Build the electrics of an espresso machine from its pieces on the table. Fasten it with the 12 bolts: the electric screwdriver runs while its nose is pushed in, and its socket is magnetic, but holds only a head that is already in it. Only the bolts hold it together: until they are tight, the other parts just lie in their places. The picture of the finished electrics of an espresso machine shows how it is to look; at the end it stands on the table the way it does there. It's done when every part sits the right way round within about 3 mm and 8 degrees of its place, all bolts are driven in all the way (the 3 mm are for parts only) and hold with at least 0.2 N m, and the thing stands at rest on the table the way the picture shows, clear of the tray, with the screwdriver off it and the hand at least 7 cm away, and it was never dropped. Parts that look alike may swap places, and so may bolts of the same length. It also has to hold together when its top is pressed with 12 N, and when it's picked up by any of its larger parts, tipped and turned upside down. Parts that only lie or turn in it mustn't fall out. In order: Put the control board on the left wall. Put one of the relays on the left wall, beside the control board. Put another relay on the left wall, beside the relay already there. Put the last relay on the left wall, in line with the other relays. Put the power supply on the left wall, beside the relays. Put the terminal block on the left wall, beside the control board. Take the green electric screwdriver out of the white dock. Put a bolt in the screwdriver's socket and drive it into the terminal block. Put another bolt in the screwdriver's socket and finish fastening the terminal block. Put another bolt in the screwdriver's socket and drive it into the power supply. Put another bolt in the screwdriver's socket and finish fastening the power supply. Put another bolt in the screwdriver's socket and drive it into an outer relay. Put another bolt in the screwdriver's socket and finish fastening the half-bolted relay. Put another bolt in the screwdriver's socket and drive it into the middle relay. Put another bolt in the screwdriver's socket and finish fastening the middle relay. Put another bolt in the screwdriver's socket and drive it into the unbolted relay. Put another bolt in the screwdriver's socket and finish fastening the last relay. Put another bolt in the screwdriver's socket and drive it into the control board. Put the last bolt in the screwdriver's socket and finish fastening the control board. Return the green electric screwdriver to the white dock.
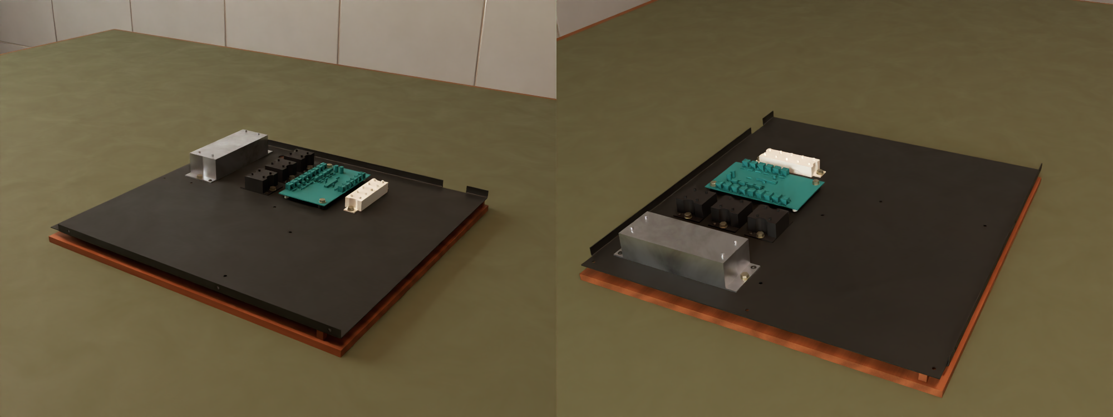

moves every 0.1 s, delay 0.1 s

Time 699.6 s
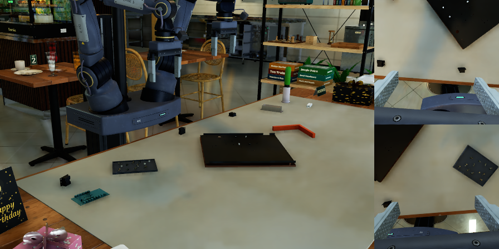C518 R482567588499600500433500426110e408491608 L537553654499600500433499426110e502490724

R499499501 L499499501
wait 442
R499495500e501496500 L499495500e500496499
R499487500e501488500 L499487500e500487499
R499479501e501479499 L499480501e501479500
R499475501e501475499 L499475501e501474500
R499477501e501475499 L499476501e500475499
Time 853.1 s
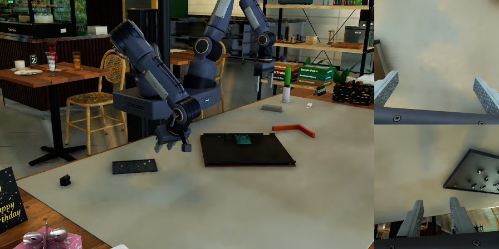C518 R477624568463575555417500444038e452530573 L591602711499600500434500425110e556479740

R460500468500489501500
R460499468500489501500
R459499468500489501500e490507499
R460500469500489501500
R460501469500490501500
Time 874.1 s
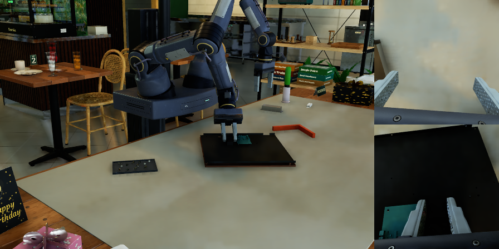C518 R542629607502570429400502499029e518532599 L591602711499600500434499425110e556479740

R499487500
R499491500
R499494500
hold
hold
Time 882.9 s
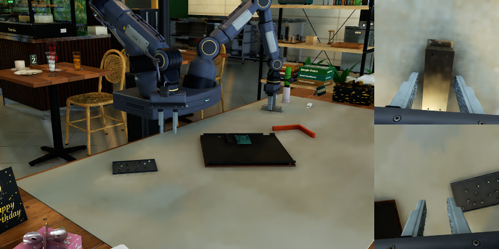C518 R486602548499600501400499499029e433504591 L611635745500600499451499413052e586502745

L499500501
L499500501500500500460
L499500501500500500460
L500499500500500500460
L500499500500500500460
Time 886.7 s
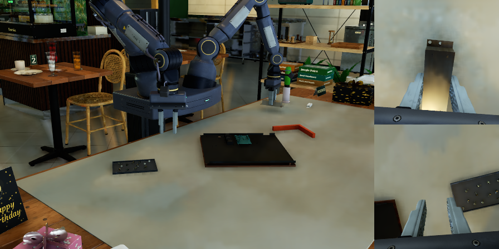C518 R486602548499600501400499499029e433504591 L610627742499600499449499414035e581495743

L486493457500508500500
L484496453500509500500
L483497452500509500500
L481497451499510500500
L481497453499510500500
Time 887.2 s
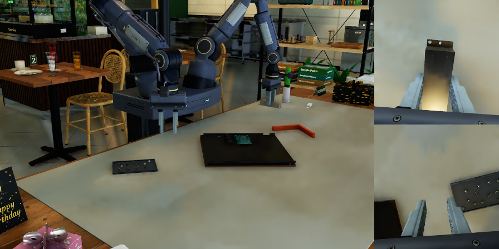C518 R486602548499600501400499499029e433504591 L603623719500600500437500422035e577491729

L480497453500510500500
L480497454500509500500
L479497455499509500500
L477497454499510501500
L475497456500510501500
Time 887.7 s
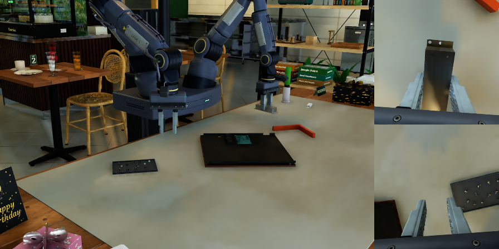C518 R485602548499600501400499499029e433504591 L592622693500600500424500435035e573489712

L473496456500510500500
L472496457499510500500
L471496459499509500500
L470497461499509500500
L468496461500510500500
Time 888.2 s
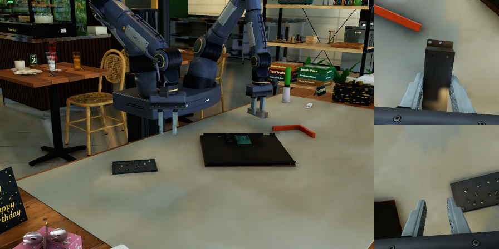C518 R485602548499600501400499499029e433504591 L577621669499600500413499450035e565489696

L467496461500510500500
L466496462499510500500
L465497463499510500500
L465497465500509500500
L463497465500509501500
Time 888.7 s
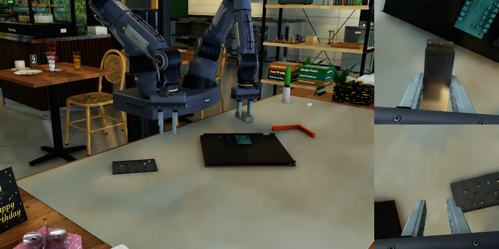C518 R485602548500600501400500499029e433504591 L559619648499600500405500467035e553491683

L462496466499509501500
L462496467499510500500
L462497467499510500500
L463497468500509500500
L465499470500508500500
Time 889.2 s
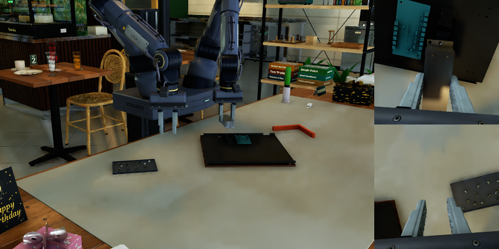C518 R485602548500600501400500499029e433504591 L538618629499600500401499485035e542494673

L471504476499507500500
L479510483499505501500
L489515492499503500500
L495516497
L498514500
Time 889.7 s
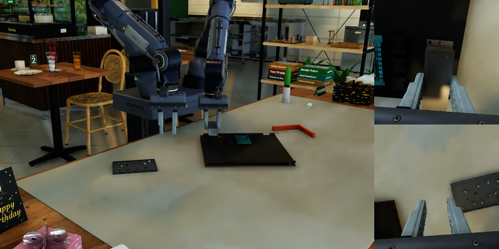C518 R485602548500600501400500499029e433504591 L525622617499600500400499496035e534501665

L500510501
L501506501
L500503501
hold
L500499502
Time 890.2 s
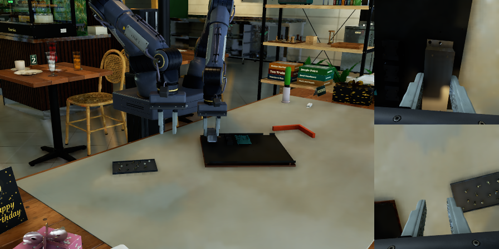C518 R485602548500600501400500499029e433504591 L524628616499600500400499496035e533505661

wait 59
L500499501
L500500501
L500501501
L501503501500501500500
L501504501
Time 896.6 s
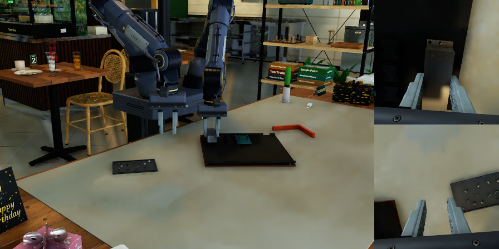C518 R485602548500600501400500499029e433504591 L524629617499600500400499496035e533506661

L500504501
L499503501
L500502501
L500501501
L500500501
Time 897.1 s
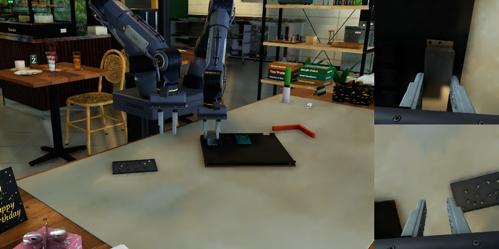C518 R485602548500600501400500499029e433504591 L524631617499600500400499497035e533507660

L500500501
L500500501
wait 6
L500500501500500500515
L500500501500500500508
hold
hold
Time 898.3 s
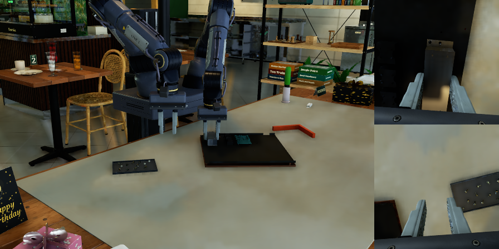C518 R485602548500600501400500499029e433504591 L524632617499600500400499497035e533508659

hold
hold
hold
L500498501
L499495501
L499491501
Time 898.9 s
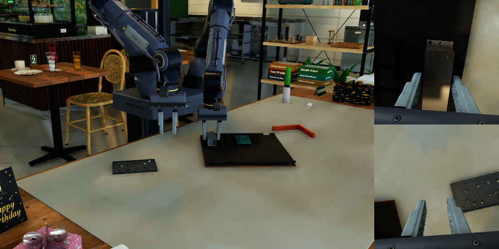C518 R485602548500600501400500499029e433504591 L524632616499600500400499497043e533508660

L500488501
L500485502
L500485502
L500488501
L500492501
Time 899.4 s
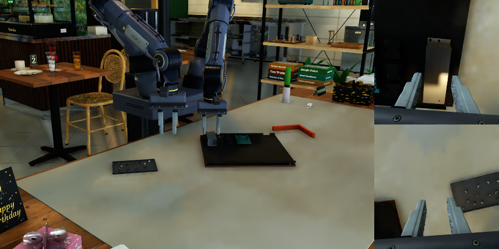C518 R485602548500600501400500499029e433504591 L524625617499600500400499497043e534503663

L500496501
hold
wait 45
L502499504500499500530
L506499508
L514499515500497500500
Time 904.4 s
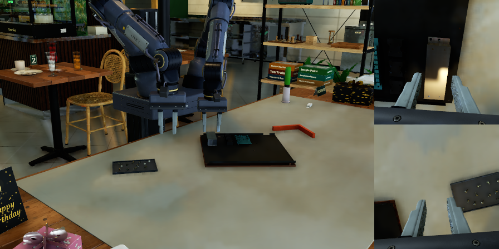C518 R485602548500600501400500499029e433504591 L525623617499600500400499496043e534502664

L522500524500496500500
L528500531499494500500
L532499536500493500500
L534499537500493500500
L534499537500493500500
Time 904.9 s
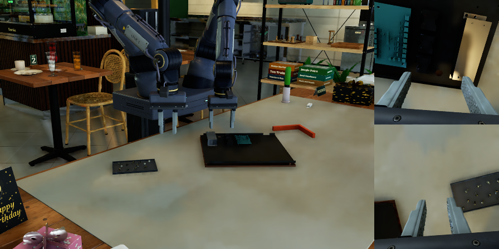C518 R485602548500600501400500499029e433504591 L537623630499600500401499488073e541497670

L535499537500493500500
L535499538500493500500
L535500538500493500500
L535499539501492500500
L534499538501492500500
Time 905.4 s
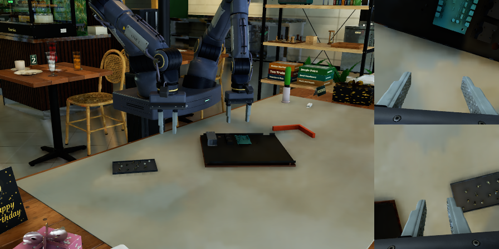C518 R485602548500600501400500499029e433504591 L558623651499600499404499473073e556492684

L534499538500493500500
L534500538500493500500
L533500537500493500500
L533499537500493499500
L534499537500493499500
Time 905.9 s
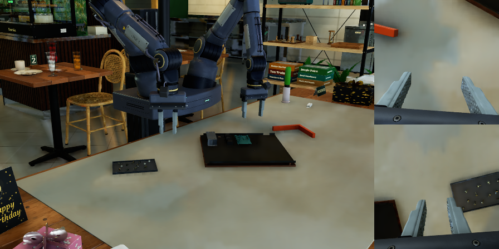C518 R485602548500600501400500499029e433504591 L575623669499600499408498461073e566491695

L533499537501493500500
L534499538501493500500
L534499538500493500500
L535500538500492500500
L535500538500492500500
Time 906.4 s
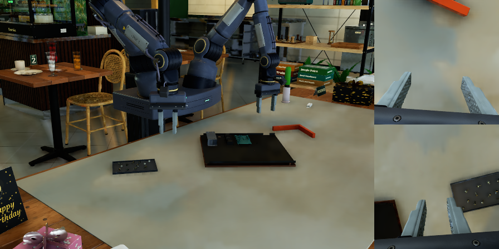C518 R485602548500600501400500499029e433504591 L593623689499600500414499449073e576491712

L534499537500493499500
L535499538500493499500
L535499538500493500500
L533500537501493500500
L533500537501493500500
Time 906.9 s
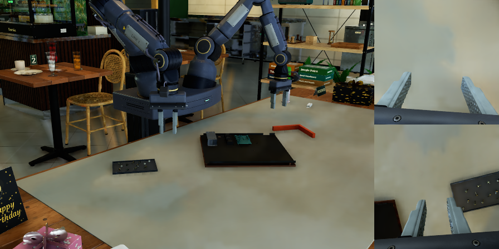C518 R485602548500600501400500499029e433504591 L612623710499600499422499438073e582494728

L533501536500493500500
L533500536500493499500
L534500536500493499500
L534500537500492500500
L534500537500492500500
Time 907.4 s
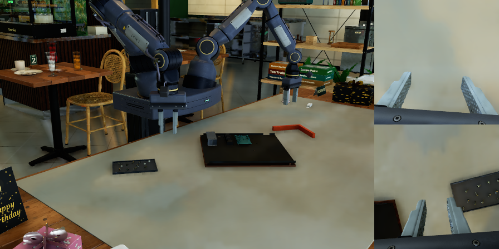C518 R485602548500600501400500499029e433504591 L631623729499600499431499428073e587500738

L534499538500493499500
L533499537500493499500
L534499538500493499500
L534500537500493500500
L534500538500493500500
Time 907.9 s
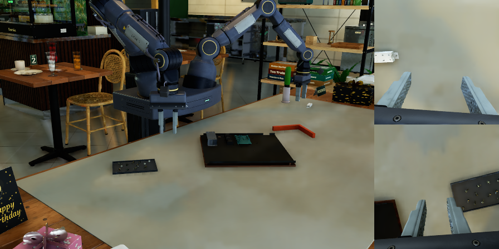C518 R486602548500600501400500499029e433504591 L650623749499600499441499419073e593510745

L531502534500493499500
L527504530501494499500
L520509522501496499500
L513513514500497499500
L506513507
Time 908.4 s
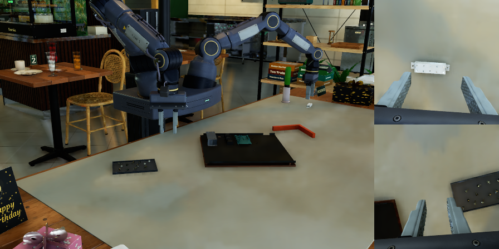C518 R486602548499600501400499499029e433504591 L666626766499600499450499413073e600527751

L502510502
L500507501
hold
hold
hold
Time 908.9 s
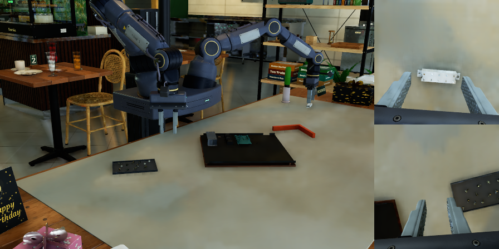C518 R486602548499600501400499499029e433504591 L668631768500600499452499412073e602532752

hold
hold
hold
L499499500
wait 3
L498501500
L498504500
L498507499501500501500
L497509499
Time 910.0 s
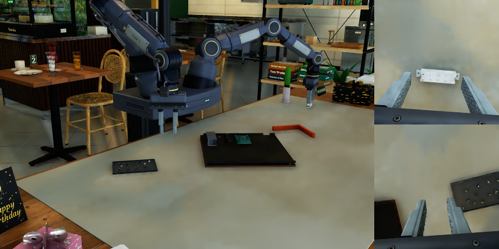C518 R486602548499600501400499499029e433504591 L667632768500600499452499412073e602532752

R499500500 L497509499
L498508500
L499505500
L499503500
hold
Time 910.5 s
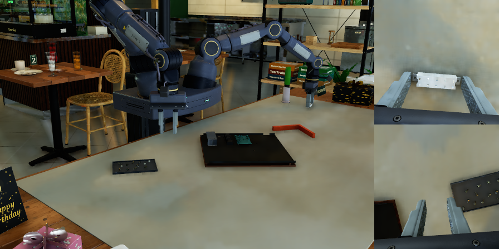C518 R486602548499600501400499499029e433504591 L667636767499600500452499412073e603535751

L499499500500501500500
L499499500500501500460
L499499500500500500460
L499499501500500500460
hold
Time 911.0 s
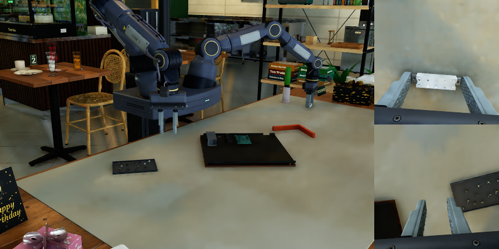C518 R486602548499600501400499499029e433504591 L667637767499600500451499413073e603535751

hold
L499500500500500499460
L499500500500500500490
L499500500500500500490
L500500500500500500490
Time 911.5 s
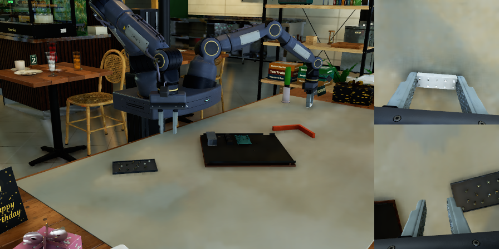C518 R486602548499600501400499499029e433504591 L667637767499600500451499413056e603535752

hold
hold
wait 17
L499498500
L499495500
L499488500
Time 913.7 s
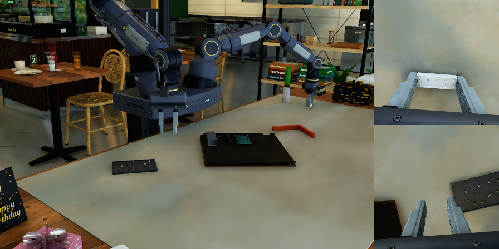C518 R486602548499600501400499499029e433504591 L667636767499600500451499413056e603535751

L499481500
L496477495500499500500
L490476487500498500500
L484478476500498500500
L478484467500497500500
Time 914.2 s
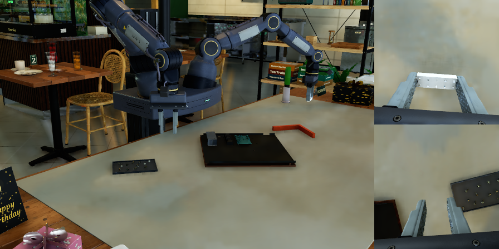C518 R486602548499600501400499499029e433504591 L663625762499600500453499412056e599523749

L474489460500496500500
L472492459500496500500
L471493457500496500500
L471493458500495500500
L471494459499495501500
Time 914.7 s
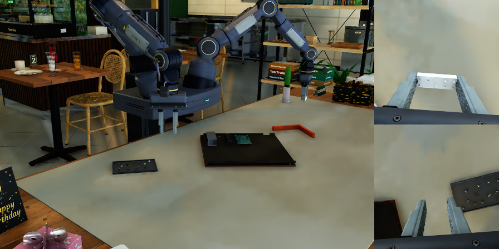C518 R486602548499600501400499499029e433504591 L650621741500600500459500409056e593509740

L471495457499496501500
L472495457500496500500
L472495457500496500500
L470495457500496500500
L471496458500495500500
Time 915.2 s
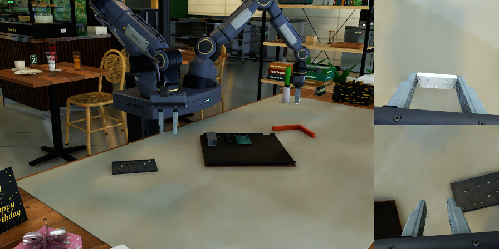C518 R485602548499600501400499499029e433504591 L635619718499600500467500406056e587499729

L471496457500495500500
L472497458500496500500
L471497458499496500500
L471498458499496500500
L472498458499496501500
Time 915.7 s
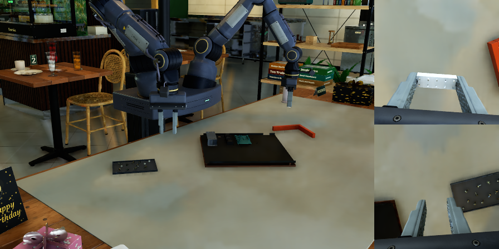C518 R485602548499600501400499499029e433504591 L619617695500600500476500403056e580494717

L472498457500496501500
L472498458500496500500
L471498459500495500500
L471498459499495500500
L470499457499496500500
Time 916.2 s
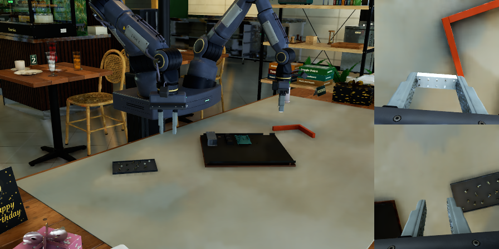C518 R485602548499600501400499499029e433504591 L603616671499600500484500401056e572492702

L471499459499496500500
L471499457500496500500
L472500458500496500500
L472500459499495500500
L472500458499495500500
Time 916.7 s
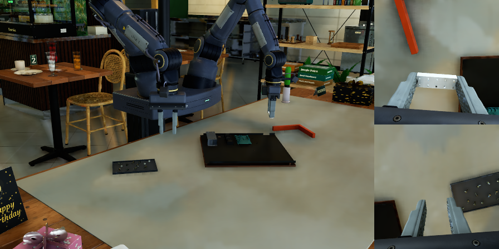C518 R485602548499600501400499499029e433504591 L588616648499600500492500400056e562493686

L472500458499496500500
L472501459499496500500
L472502460500496500500
L475506464500496500500
L480511471499497500500
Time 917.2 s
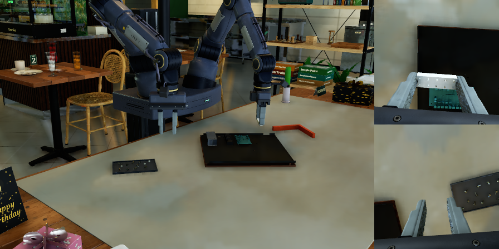C518 R485602548500600501400500499029e433504591 L572617625500600500500500400056e550498672

L488515482
L494518490
L497517496
L499515500500499500500
L500510501
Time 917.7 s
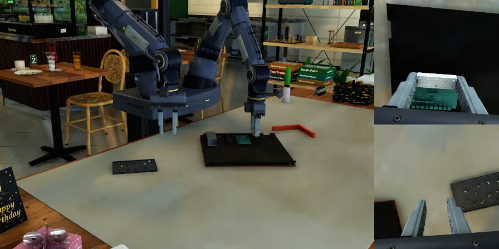C518 R485602548500600501400500499029e433504591 L567626617500600499503499400056e547506664

L501506501
L500503501
hold
hold
hold
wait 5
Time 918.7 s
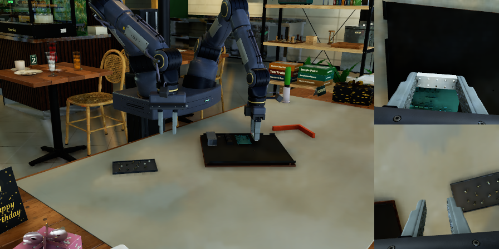C518 R485602548500600501400500499029e433504591 L568629617500600500503500400056e547509662

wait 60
L500501502
L500502502
L500503503
L501504503
L501505503500500501500
L500505502
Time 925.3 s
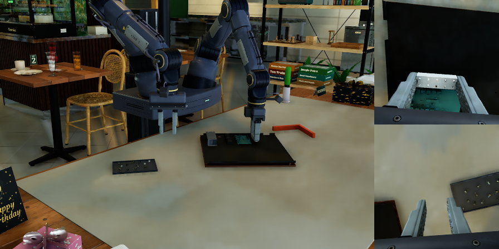C518 R485602548500600501400500499029e433504591 L568630617500600500503500400056e547509661

L500504502
L500502501
L500502501
hold
L500501501
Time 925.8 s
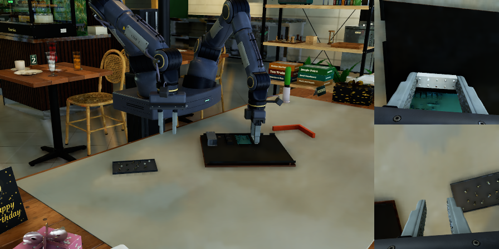C518 R485602548500600501400500499029e433504591 L568633618499600500503500400056e548511661

hold
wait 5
L500501501501500500514
L500501501501500500508
hold
hold
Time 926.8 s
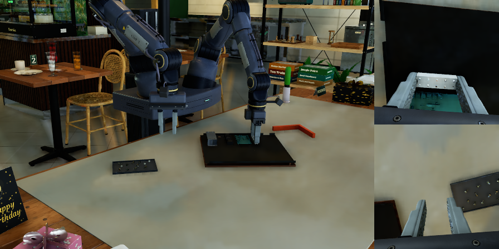C518 R485602548500600501400500499029e433504591 L568633618499600500503500400057e548511661

L500498501
L500497502
L500495501
L500492501
L500489501
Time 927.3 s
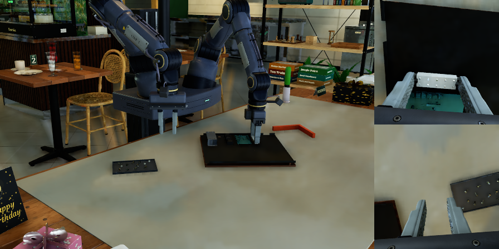C518 R485602548500600501400500499029e433504591 L568632618499600501503501400064e548511661

L500487502
L500487501
L500489501
L500493501
hold
